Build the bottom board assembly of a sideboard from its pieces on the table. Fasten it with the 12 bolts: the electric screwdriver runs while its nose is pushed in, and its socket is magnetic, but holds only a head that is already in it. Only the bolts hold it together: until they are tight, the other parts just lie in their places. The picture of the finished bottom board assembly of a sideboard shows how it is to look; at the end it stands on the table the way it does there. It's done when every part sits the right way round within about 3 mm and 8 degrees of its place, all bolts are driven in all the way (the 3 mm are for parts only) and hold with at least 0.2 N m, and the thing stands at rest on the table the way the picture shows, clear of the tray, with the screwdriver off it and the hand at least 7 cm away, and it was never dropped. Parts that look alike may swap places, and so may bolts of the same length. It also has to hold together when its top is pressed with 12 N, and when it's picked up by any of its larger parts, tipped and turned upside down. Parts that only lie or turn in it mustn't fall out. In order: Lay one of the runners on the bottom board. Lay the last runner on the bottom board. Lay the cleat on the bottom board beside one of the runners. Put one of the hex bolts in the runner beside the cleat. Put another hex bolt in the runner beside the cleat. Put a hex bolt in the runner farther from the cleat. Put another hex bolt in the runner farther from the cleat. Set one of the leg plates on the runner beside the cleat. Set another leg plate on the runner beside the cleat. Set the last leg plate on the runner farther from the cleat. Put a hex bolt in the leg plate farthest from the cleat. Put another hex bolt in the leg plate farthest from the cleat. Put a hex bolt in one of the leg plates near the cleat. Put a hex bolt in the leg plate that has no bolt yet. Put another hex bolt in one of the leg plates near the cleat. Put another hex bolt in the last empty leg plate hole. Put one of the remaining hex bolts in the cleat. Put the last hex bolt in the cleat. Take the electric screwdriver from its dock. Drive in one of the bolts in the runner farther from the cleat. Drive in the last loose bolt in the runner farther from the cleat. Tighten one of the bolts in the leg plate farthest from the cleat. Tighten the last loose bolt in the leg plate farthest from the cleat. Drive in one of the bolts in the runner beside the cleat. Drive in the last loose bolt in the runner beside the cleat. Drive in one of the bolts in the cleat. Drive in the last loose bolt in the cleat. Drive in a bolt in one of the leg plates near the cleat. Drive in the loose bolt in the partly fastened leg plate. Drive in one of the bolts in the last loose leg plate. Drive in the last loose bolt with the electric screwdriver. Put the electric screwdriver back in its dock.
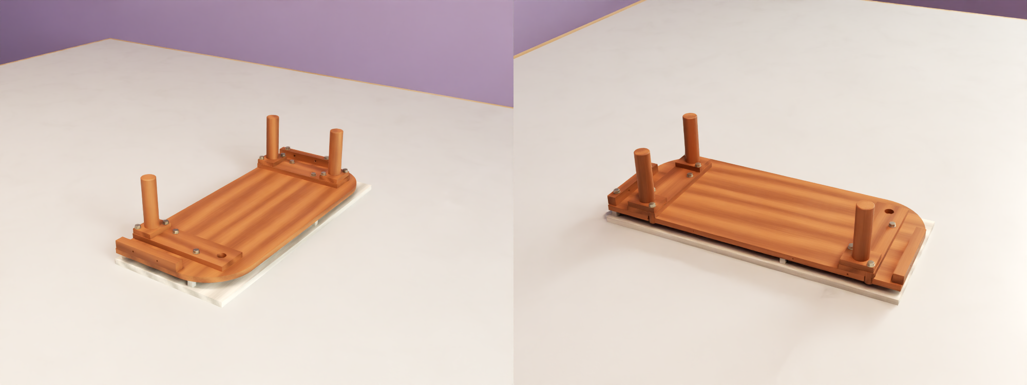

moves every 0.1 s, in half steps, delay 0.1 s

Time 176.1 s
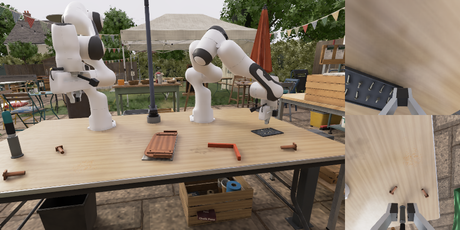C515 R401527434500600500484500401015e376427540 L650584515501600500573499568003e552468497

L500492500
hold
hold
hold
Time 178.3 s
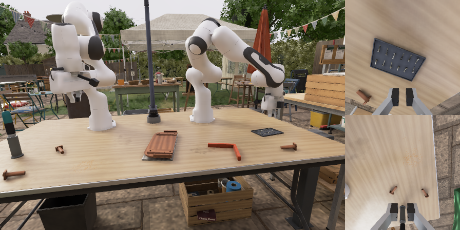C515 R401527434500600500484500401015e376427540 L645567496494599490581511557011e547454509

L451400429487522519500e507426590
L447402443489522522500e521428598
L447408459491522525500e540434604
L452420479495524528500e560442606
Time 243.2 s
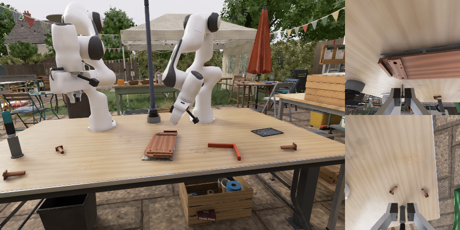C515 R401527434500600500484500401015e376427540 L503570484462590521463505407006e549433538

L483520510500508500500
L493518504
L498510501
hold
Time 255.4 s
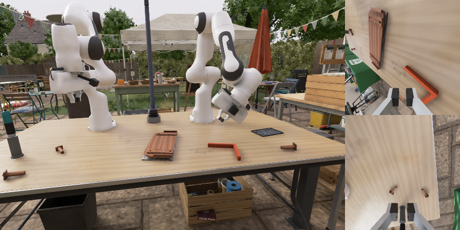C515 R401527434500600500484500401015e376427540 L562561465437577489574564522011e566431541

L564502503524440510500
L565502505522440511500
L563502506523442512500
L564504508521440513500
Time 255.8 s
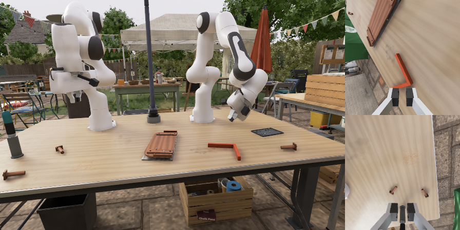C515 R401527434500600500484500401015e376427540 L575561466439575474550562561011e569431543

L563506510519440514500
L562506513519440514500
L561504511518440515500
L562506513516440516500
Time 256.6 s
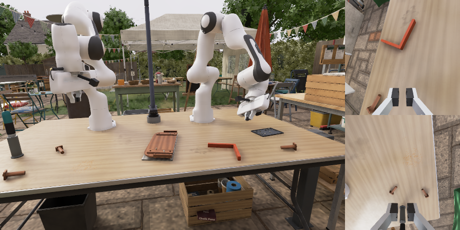C515 R401527434500600500484500401015e376427540 L601564472457572445465543584011e574431545

L564514524509438520500
L563514527507438521500
L562514529506438522500
L561516530503438521500
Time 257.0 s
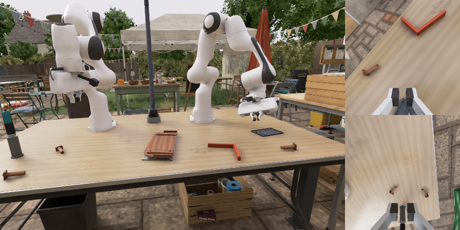C515 R401527434500600500484500401015e376427540 L614567478473570434426529561011e577432544

L560516533502438520500
L557520537500438521500
L556522542497438520500
L554524548493440520500
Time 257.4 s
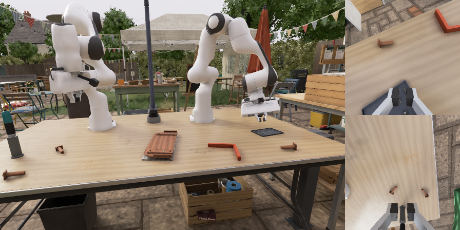C515 R401527434500600500484500401015e376427540 L627571485495568427403515521011e581433544

L550526552492446518500
L550528557493452516500
L543528552495464512500
L533524546497478506500
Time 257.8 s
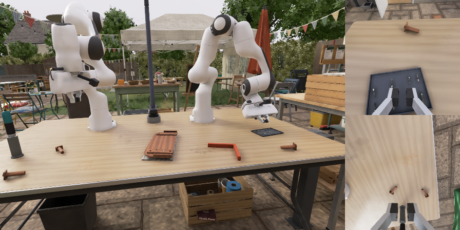C515 R401527434500600500484500401015e376427540 L637576496515565425402503483011e587436542

L521518534497490504500
L513510520
L505504509500498500500
L501500502
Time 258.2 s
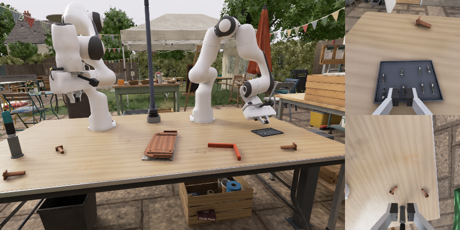C515 R401527434500600500484500401015e376427540 L641580502518564425403500476011e592438542

hold
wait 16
L501502497500502500500
L502508495
L503516485500506500500
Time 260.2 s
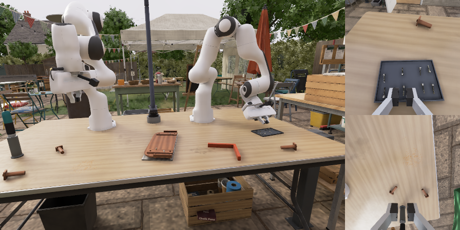C515 R401527434500600500484500401015e376427540 L641580502519564426403500475011e592438542

L507524475500510500500
L507528468500510500500
L507528468500508500500
L506524474500506500500
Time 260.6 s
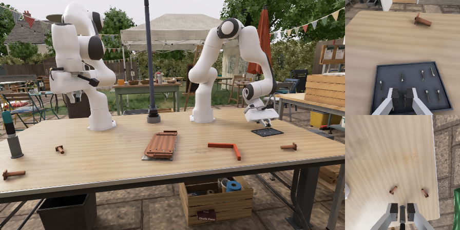C515 R401527434500600500484500401015e376427540 L643584498514564425402500481011e595442537

L504518482
L501510486
L501506490
L502504495
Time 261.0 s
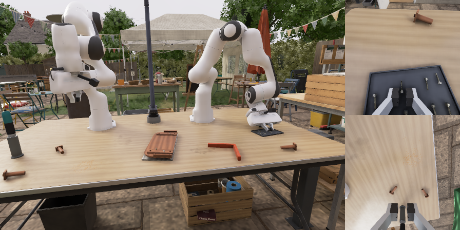C515 R401527434500600500484500401015e376427540 L643588493512564424401500484011e598446533

L501502497
hold
L500500500500500500489
hold
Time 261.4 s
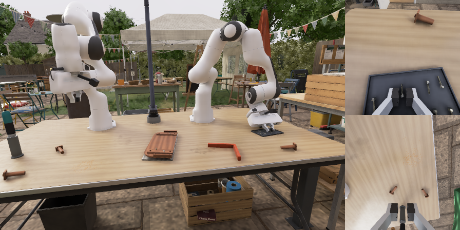C515 R401527434500600500484500401015e376427540 L644589492512564424401500484011e598446532

hold
hold
hold
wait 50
R497504502 L500498500
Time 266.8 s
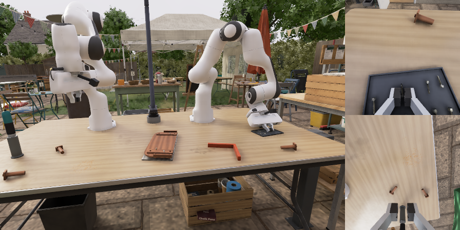C515 R401527434500600500484500401015e376427540 L644589492512564424401500484006e598446532

R491512505504502503529 L500492500
R481526511506508506500 L499480498
R470540517511514512500 L493470499500502500500
R458556524518520520500 L483458498502504499500
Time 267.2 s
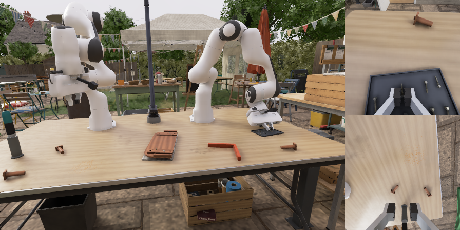C515 R399530435497600502480502402031e377427539 L643586492512564424401500484006e597445533

R450568526524526526500 L469452499503510496500
R443574530527532531500 L453450499501520493500
R441578531527534535500 L441456501500532488500
R442578532527532540500 L436462500502544483500
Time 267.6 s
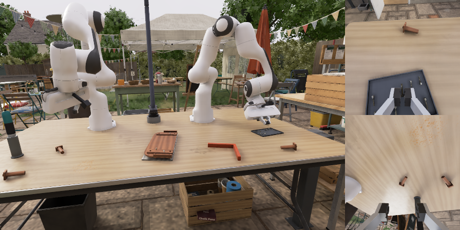C515 R388544441481596522459512410044e381428530 L636576492507564424400504494006e589438540

R442578532526530543500 L435468498503554480500
R440576529523530545500 L435476498501560477500
R440576529520528544500 L434480501500564475500
R443572530516524541500 L434482501497566474500
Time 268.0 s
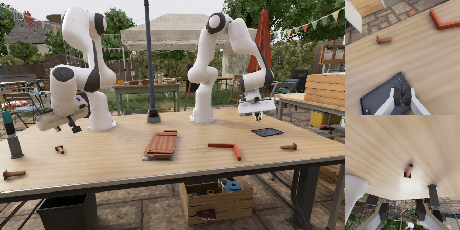C515 R376560447462581544436511424044e389434513 L622570492488566425407520532006e582432547

R449566528515520535500 L436484500495566475500
R460554523511514528500 L436486500493566476500
R471540514506508519500 L434488501492566477500
R484524509503502510500 L433490499489564476500
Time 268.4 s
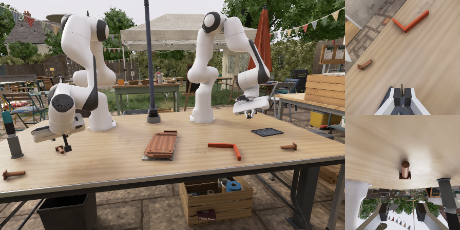C515 R366573452451566557425501434044e396444499 L609567492467567434437537569006e576430552

R493512504 L433490499486564478500
L436488500486564478500
L437488499484564479500
L438492500482564480500
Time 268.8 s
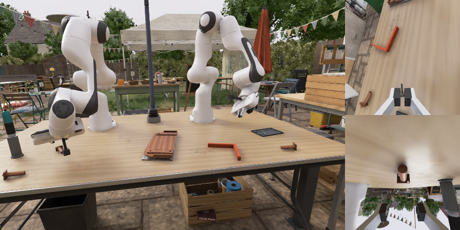C515 R364575453450564558425500434044e397446496 L595564491450569447482552584006e572429555

L438494500481562483500
L436494501481562483500
L436494501480562484500
L437494503478562485500
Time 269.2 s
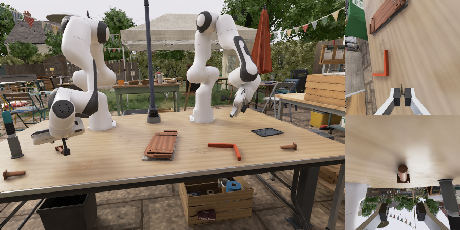C515 R364575453450565558425500434044e397446496 L582563491439570463527562574006e569428556

L437494503476562486500
L439494502476562486500
L439494502475562489500
L439496502476562490500
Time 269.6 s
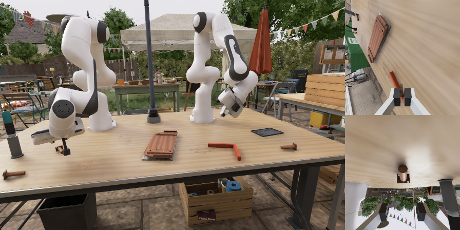C515 R364575453450565558425500434044e397446496 L569562492434572480561568541006e565427557

L440498504475562491500
L439498502474562494500
L439498502474562494500
L439498502475562496500
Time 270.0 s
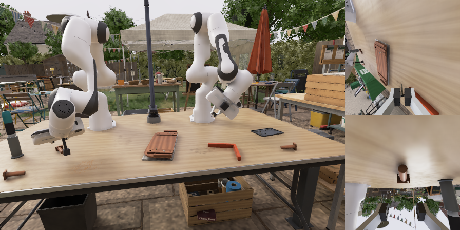C515 R364575453450565558425500434044e397446496 L556561492433574497574567496006e562427557

L441498501473562497500
L441498501473562497500
L441498501474562499500
L441500501473562501500
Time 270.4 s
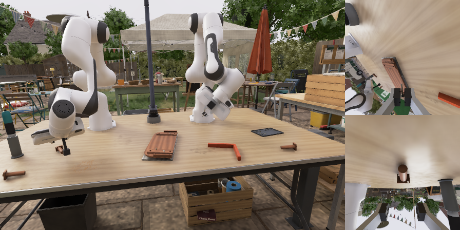C515 R364575453450565558425500434044e397446496 L544561492438577513564559451006e559427556

L441502501473562501500
L443504500473562501500
L443504500474562503500
L443504500475562505500
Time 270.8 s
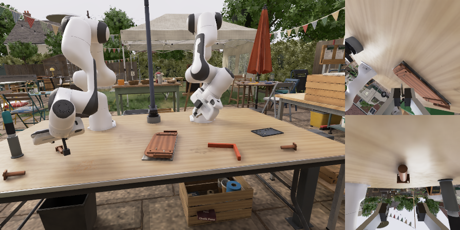C515 R364575453450565558425500434044e397446496 L532562492446581525532547418006e557428554

L443504500475560505500
L443506500476560507500
L444506499476562507500
L445506501476562507500
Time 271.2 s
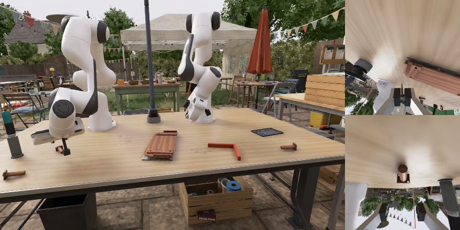C515 R364575453450565558425500434044e397446496 L520563492456584532490531406006e554428551

L445506501477562508500
L445508501477562508500
L443508500480560509500
L441510501480558509500
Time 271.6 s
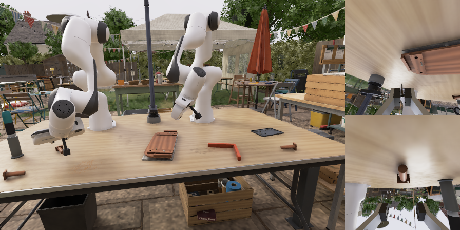C515 R364575453450565558425500434044e397446496 L508564492467587536446514417006e551430547

L439514502482552508500
L436520501485542506500
L438524500490532506500
L447528500493520504500
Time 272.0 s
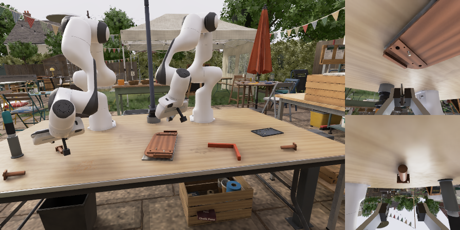C515 R364575453450565558425500434044e397446496 L495567492476590536420503440006e547432542

L462530498497508502500e493518458
L478528498
L491522500
L497514499
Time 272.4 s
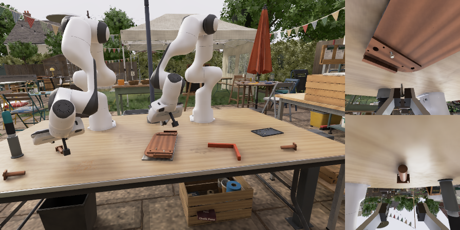C515 R364575453450565557425500434044e397446496 L488573492477591536416500446006e545436533

L500508500
L500502500
hold
L500500500500502500500
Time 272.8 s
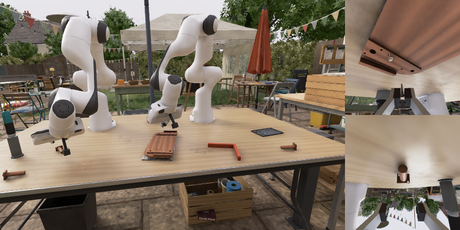C515 R364575453450565558425500434044e397446496 L488575492477591535416500445006e544437531

hold
hold
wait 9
L500502500498500501500
L500506500497500502500
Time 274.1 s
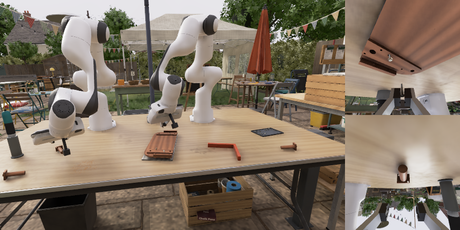C515 R364575453450565558425500434044e397446496 L488575492477591536416500446006e544437531

L501512502496500505500
L501522502495502507500
L500528500495502507500
L500526500
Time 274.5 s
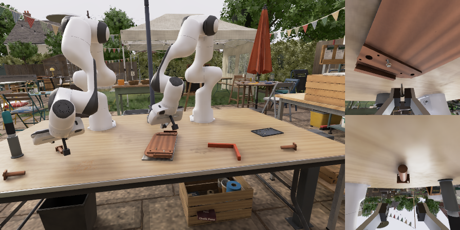C515 R364575453450565558425500434044e397446496 L488578492474591533415495447006e544438529

L501520497499500503500
L502514499
L502510499
L500508500
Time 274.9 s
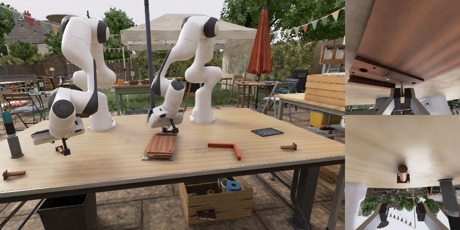C515 R364575453450565558425500434044e397446496 L488582492472590532415493447006e545440525

hold
hold
L500500500
hold
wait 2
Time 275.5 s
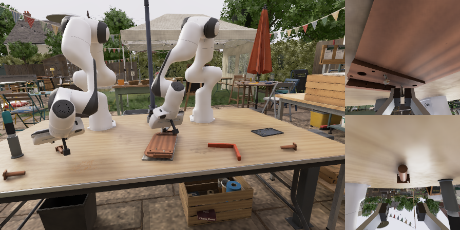C515 R364575453450565558425500434044e397446496 L488583492472591532415493447006e544441524

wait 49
R500502500
R500506500500500500488
R500518500500498500500
R502532499e518520483
R502540499500496500500
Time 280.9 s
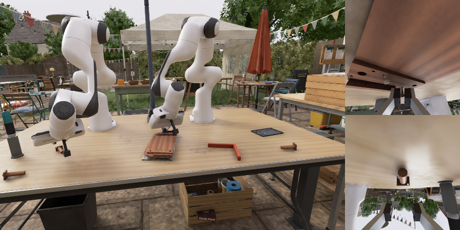C515 R364578453449565557425500434032e397447495 L488583492472591532415493447006e544441524

R503542498
R502536499500496500500
R503532501
R500522500
